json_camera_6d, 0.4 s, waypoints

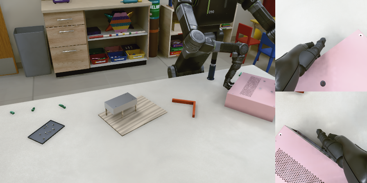R 583 -25 1437, 41 90 -13, -72 41 56, 0, tips 65 96 80, 23 81 105, 5 84 111, -13 78 106, -32 69 91. L 750 46 1346, -54 66 52, -59 -74 32, 0, tips 64 -96 80, 23 -81 105, 5 -84 111, -13 -78 106, -32 -69 91. Base. Camera 792, 0 -85 -52
{"right": {"position": [0.583, -0.025, 1.437], "rotation": [-0.558, 0.136, -0.819, -0.722, 0.408, 0.559], "gripper": 0.000, "thumb": [0.065, 0.096, 0.080], "index": [0.023, 0.081, 0.105], "middle": [0.005, 0.084, 0.111], "ring": [-0.013, 0.078, 0.106], "little": [-0.032, 0.069, 0.091]}, "left": {"position": [0.750, 0.046, 1.346], "rotation": [-0.592, 0.133, -0.795, -0.594, -0.738, 0.319], "gripper": 0.000, "thumb": [0.064, -0.096, 0.080], "index": [0.023, -0.081, 0.105], "middle": [0.005, -0.084, 0.111], "ring": [-0.013, -0.078, 0.106], "little": [-0.032, -0.069, 0.091]}, "base": [0.000, 0.000, 0.000]}

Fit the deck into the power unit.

{"right": {"position": [0.586, -0.024, 1.437], "rotation": [-0.556, 0.138, -0.820, -0.722, 0.408, 0.559], "gripper": 0.000, "thumb": [0.064, 0.096, 0.080], "index": [0.023, 0.081, 0.105], "middle": [0.005, 0.084, 0.111], "ring": [-0.014, 0.079, 0.106], "little": [-0.032, 0.069, 0.092]}, "left": {"position": [0.749, 0.045, 1.347], "rotation": [-0.592, 0.133, -0.795, -0.594, -0.738, 0.319], "gripper": 0.000, "thumb": [0.065, -0.095, 0.079], "index": [0.023, -0.081, 0.105], "middle": [0.005, -0.084, 0.111], "ring": [-0.013, -0.078, 0.106], "little": [-0.032, -0.069, 0.091]}, "base": [0.000, 0.000, 0.000]}
